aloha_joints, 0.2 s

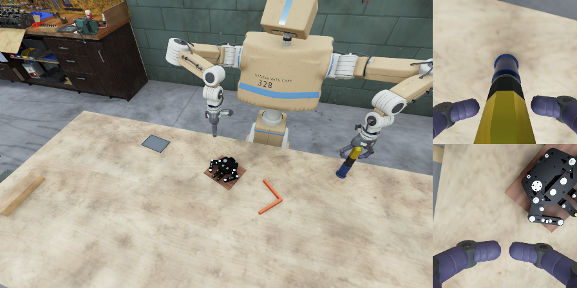R joints 120 37 -114 120 -74 16 156, 346 -257 182, 0 -1 -100, 97 26 0, 7, tips 0 -12 130, 0 12 131. L joints 125 62 -132 126 -72 6 74, 304 386 133, 0 -1 -100, -26 97 -1, 47, tips 0 32 130, 0 -31 130. Torso joints 473. Base. Camera 1055 1 916, -64 -23 -73, -29 96 -5
[2.188, 1.088, -2.295, 2.193, -1.253, 0.102, 1.287, 0.37, 0.000, 0.032, 0.130, 0.000, -0.031, 0.130, 2.086, 0.639, -1.989, 2.094, -1.285, 0.276, 2.719, 0.05, 0.000, -0.012, 0.130, 0.000, 0.012, 0.131, 0.473, 0.000, 0.000, 0.000]

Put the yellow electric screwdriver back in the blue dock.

[2.278, 1.089, -2.252, 2.205, -1.334, 0.202, 1.299, 0.37, 0.000, 0.032, 0.130, 0.000, -0.031, 0.130, 2.086, 0.639, -1.989, 2.094, -1.285, 0.277, 2.719, 0.05, 0.000, -0.012, 0.130, 0.000, 0.011, 0.131, 0.473, 0.000, 0.000, 0.000]
